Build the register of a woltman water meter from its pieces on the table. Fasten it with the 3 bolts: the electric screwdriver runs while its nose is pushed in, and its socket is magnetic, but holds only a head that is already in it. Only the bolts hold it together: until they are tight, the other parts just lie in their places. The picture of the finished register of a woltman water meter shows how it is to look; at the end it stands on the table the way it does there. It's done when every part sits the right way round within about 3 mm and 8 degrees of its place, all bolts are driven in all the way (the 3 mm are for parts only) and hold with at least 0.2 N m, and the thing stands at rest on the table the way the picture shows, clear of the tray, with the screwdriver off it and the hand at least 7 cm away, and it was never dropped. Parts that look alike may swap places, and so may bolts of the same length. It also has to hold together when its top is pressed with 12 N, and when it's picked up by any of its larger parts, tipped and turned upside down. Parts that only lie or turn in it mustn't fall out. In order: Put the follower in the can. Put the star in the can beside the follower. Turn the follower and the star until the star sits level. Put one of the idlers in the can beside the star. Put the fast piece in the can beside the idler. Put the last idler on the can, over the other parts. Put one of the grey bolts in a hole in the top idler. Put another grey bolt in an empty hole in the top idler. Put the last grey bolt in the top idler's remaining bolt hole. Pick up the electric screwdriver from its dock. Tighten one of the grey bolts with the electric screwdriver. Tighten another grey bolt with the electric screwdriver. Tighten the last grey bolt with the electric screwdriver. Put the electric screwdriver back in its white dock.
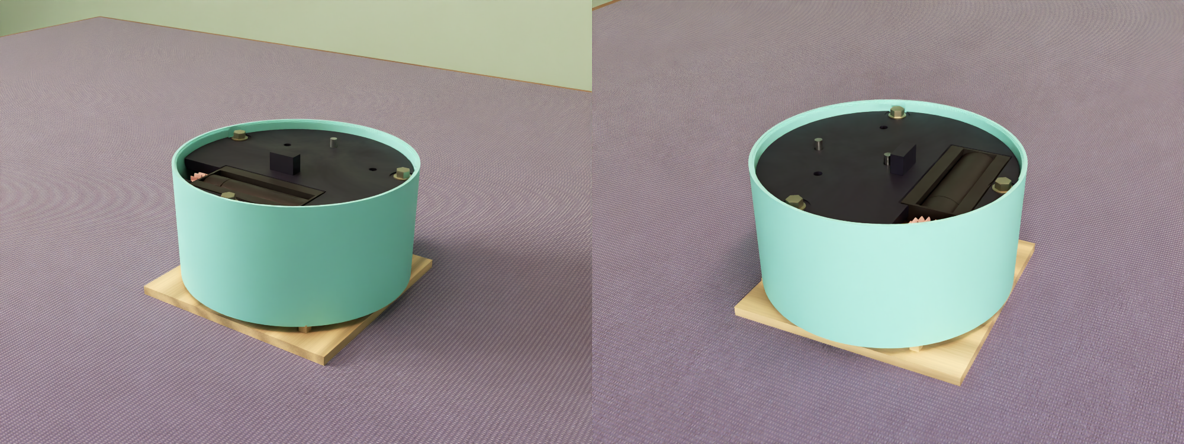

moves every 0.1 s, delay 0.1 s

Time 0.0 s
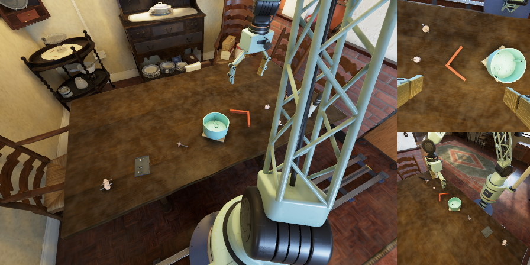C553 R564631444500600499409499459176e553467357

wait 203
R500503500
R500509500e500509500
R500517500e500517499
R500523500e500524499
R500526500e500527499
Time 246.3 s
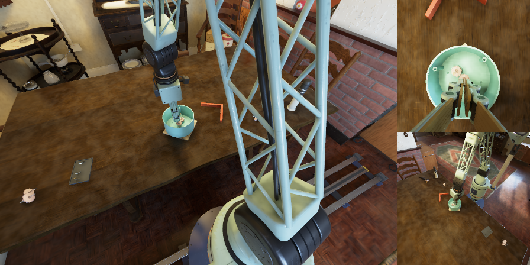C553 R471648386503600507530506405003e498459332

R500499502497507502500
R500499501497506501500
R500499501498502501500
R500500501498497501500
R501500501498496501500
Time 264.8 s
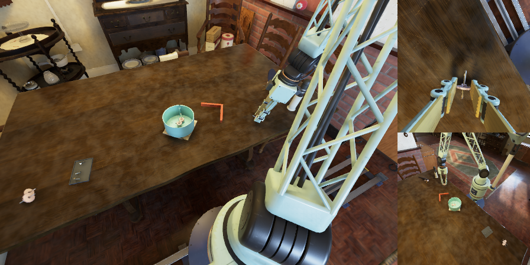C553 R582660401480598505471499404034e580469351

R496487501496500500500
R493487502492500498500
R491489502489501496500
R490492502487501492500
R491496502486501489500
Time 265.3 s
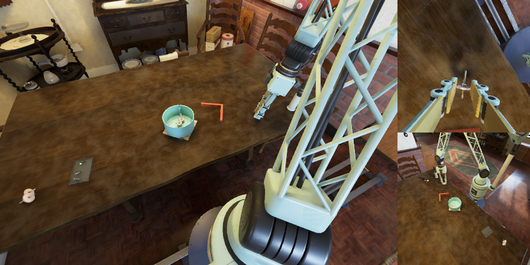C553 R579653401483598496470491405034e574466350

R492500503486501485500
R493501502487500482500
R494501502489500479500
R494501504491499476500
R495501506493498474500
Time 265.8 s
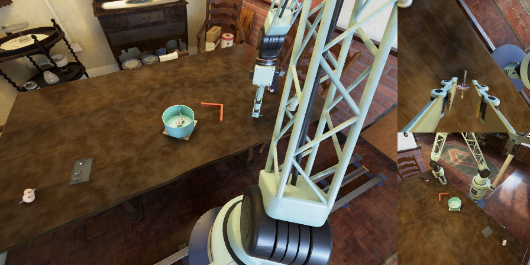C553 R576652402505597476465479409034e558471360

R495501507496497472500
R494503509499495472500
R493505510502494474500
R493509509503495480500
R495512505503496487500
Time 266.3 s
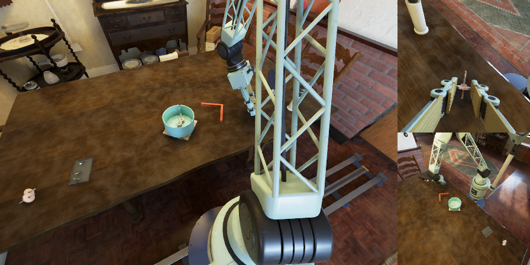C553 R573653406552581471461492408034e534481373

R497513502501497493500
R499511499
R500508499
R501505499
hold
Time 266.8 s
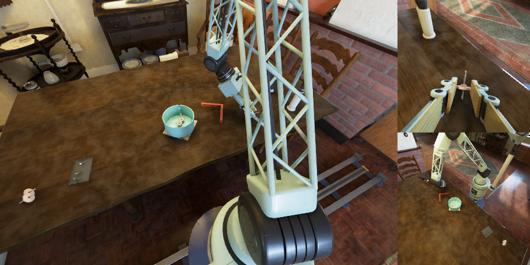C553 R572658408563573475464499407034e525488380

hold
hold
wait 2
R500501500
R500502500
R500503499
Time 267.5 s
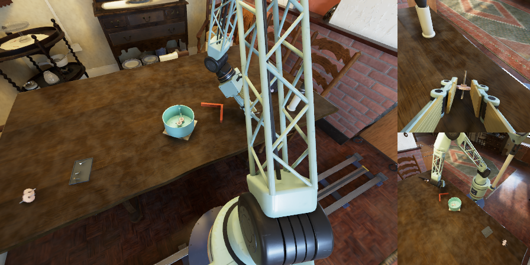C553 R572659408563574475464499407034e526488380

R500503499501500499500
R500503500
R500503500500500500500
R501503500
R501503500
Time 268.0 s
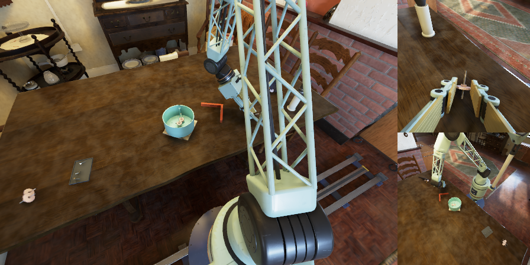C553 R572660407563573476464500407034e525489381

R500503500
R500500500
hold
hold
hold
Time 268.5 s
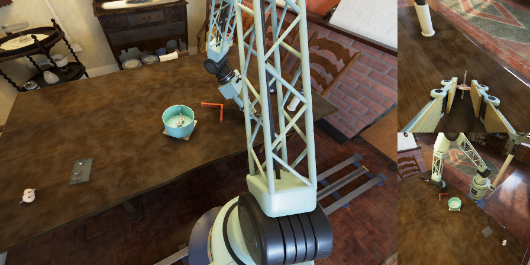C553 R572661407563574475464499407034e525490381

hold
hold
hold
R500500500500500500517
hold
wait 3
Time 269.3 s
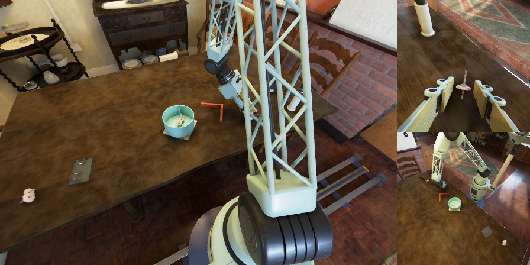C553 R572661407563574475464499407051e525490381

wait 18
R499499500
R497497501
R494494502
R490491504
R490486504499502502500
R492481503497503505500
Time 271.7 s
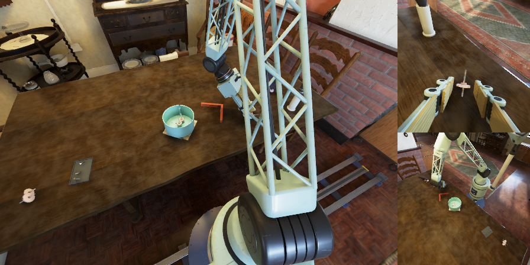C553 R570658408563574476464499407051e524488380

R499478500495506509489
R505478496493508514500
R512480493492509519500
R516484492493510523500
R517487492494510526500
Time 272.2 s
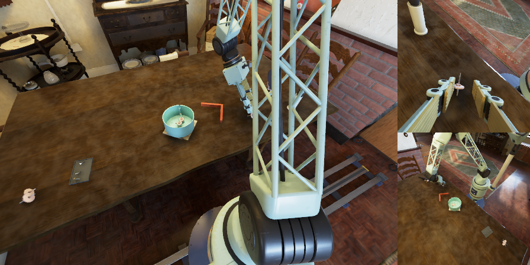C553 R570648407545581463457484411039e535480373

R517490492497509527500
R517491492499508527500
R517492492501508527500
R516494494504508528500
R515495495506508528500
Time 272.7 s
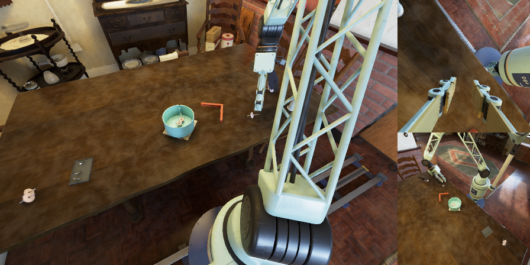C553 R578642403498590456459459419040e564475365

R515497495508508526500
R515498494510508525500
R516501493512509525500
R517504494514510524500
R517507494516511523500
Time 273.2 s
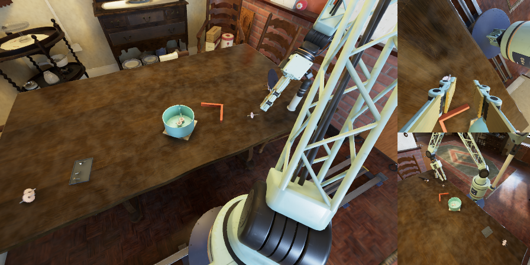C553 R585640401452584473468455416040e591477357

R517507494518512521500
R517508495519513520500
R515510497519514517500
R512512500517514513500
R505513501513512509500
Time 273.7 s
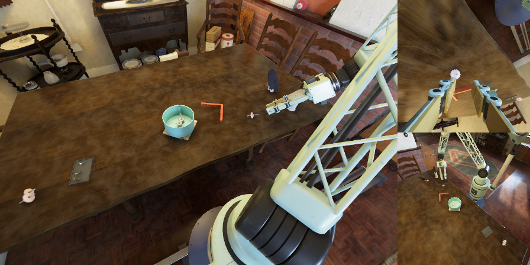C553 R593644399423563511464471411040e621486349

R497513502509510505500
R491512504505506503500
R489510504
R491508504501501500500
R494504502
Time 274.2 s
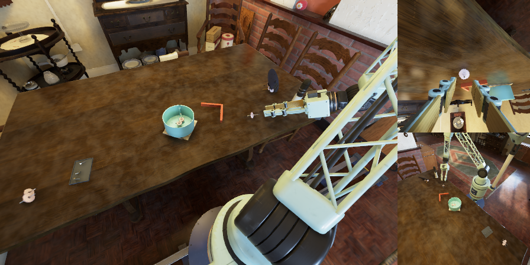C553 R591651401420551530454480413040e632495348

hold
R499500500
hold
hold
hold
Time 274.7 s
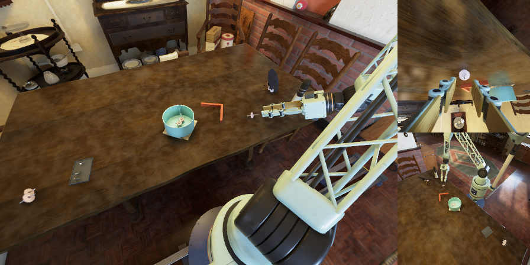C553 R590652401420552531454481414040e632495349

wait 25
R498503501
R495505501
R491508503499500499500
R488510503
R487511504499499499500
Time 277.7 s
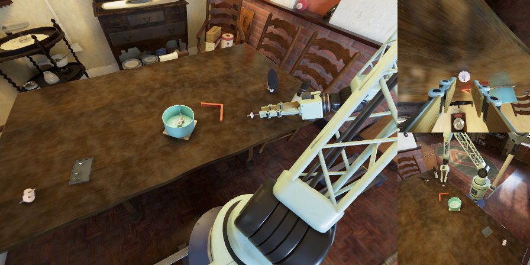C553 R587654402420552531454480414040e631496351

R489508504
R491505504500500499500
R493504503
R495503503
R497502502
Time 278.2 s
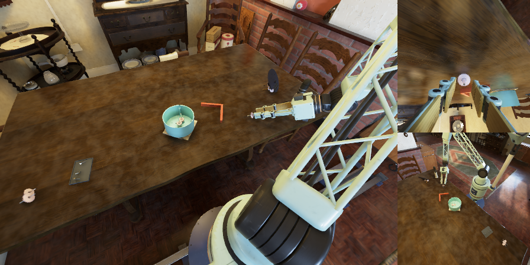C553 R582658404421553530454480413040e629498356

hold
hold
hold
R500500500500500500460
hold
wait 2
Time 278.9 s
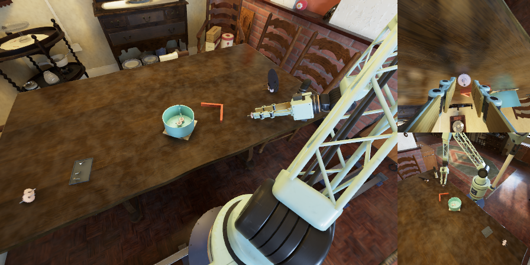C553 R581658404421553530454480413037e628498356

hold
hold
hold
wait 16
R500498500
R499495501
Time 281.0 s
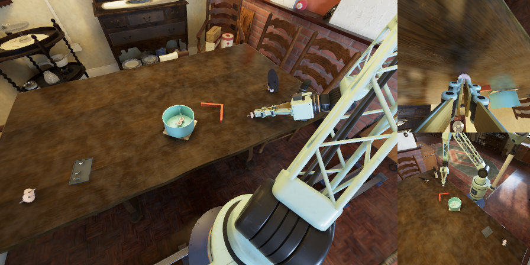C553 R581658404421553530454480413003e628498356

R498490500
R496485499499499500500
R491479497496498499500
R483476497493497499500
R474472497491496497500
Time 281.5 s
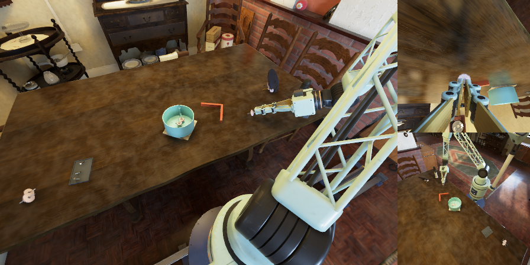C553 R579652404421554528455479414003e623492354

R466470498488494496500
R459470497486493494500
R456472496484493492500
R455475494485494490500
R455477494486494489500
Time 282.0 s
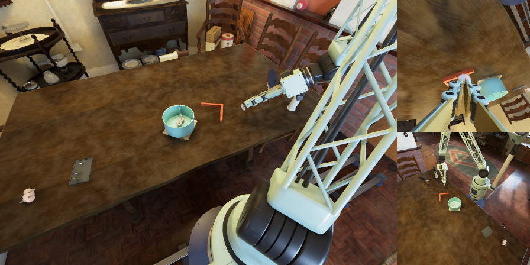C553 R561637402426567507459463416003e596474351

R456481495488495489500
R457484497489497488500
R458486497491498488500
R459488496492498488500
R459489495493498488500
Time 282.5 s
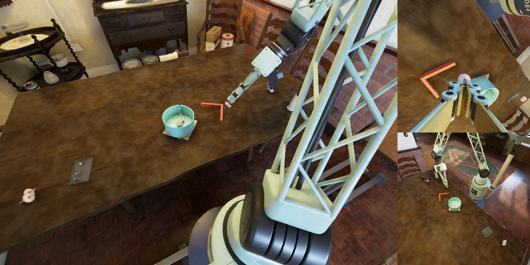C553 R537627399444582485455456423003e566461345

R459490496495499487500
R460491497496500487500
R460493497497501488500
R460494496498501488500
R459494496500501488500
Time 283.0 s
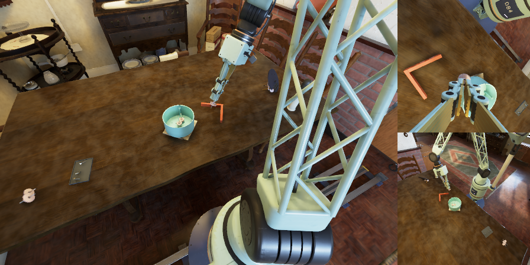C553 R516622396467591476445461426003e543456338

R459495497501502488500
R458498498502503488500
R458501499502503489500
R456504499503504489500
R455507499505504489500
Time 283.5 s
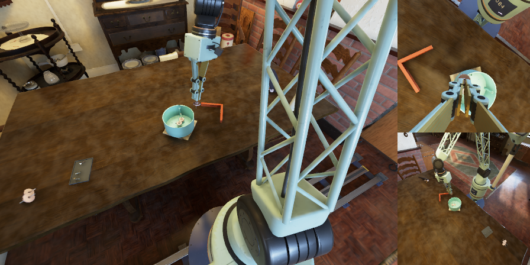C553 R496620395488597478435475428003e523454332

R454510498506504490500
R455514497507504491500
R462517497507504494500
R471518497506503496500
R482517498504502498500
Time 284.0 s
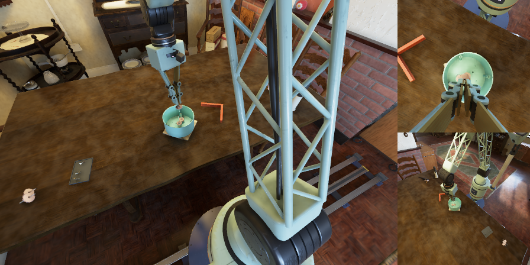C553 R473626394508599487427497431003e503458332

R489516500503502500500
R496513500
R499508500
R500504500
hold
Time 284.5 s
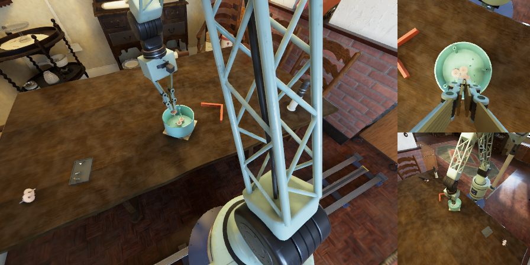C553 R465634393512599492425504434003e497461334

hold
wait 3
R500500500500500499500
hold
hold
hold
